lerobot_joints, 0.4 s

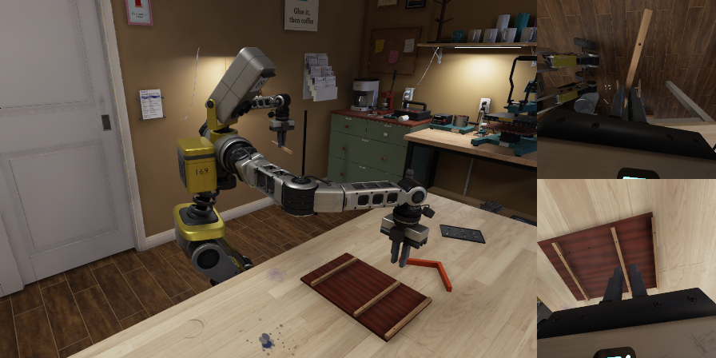R joints 114 88 -115 75 -89 90 -28, 357 -601 133, 0 0 -100, 27 -96 0, 15. L joints 113 55 -94 112 -71 99 -31, 386 222 257, 0 -1 -100, 100 0 0, 7. Torso joints 346. Base. Camera -293 -1175 679, 37 85 -36, 92 -40 0
{"right_j1.pos": 113.8, "right_j2.pos": 87.8, "right_j3.pos": -114.5, "right_j4.pos": 75.5, "right_j5.pos": -89.0, "right_j6.pos": 89.5, "right_j7.pos": -27.9, "right_grip.pos": 13, "left_j1.pos": 113.4, "left_j2.pos": 55.0, "left_j3.pos": -93.7, "left_j4.pos": 112.4, "left_j5.pos": -71.4, "left_j6.pos": 99.1, "left_j7.pos": -31.5, "left_grip.pos": 7, "t1.pos": 346.5, "forward.pos": 0.0, "left.pos": 0.0, "turn_left.pos": 0.0}

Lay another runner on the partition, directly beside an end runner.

{"right_j1.pos": 111.3, "right_j2.pos": 87.0, "right_j3.pos": -115.5, "right_j4.pos": 70.8, "right_j5.pos": -87.7, "right_j6.pos": 86.5, "right_j7.pos": -32.0, "right_grip.pos": 13, "left_j1.pos": 113.4, "left_j2.pos": 55.0, "left_j3.pos": -93.7, "left_j4.pos": 112.4, "left_j5.pos": -71.4, "left_j6.pos": 99.2, "left_j7.pos": -31.5, "left_grip.pos": 0, "t1.pos": 346.5, "forward.pos": 0.0, "left.pos": 0.0, "turn_left.pos": 0.0}
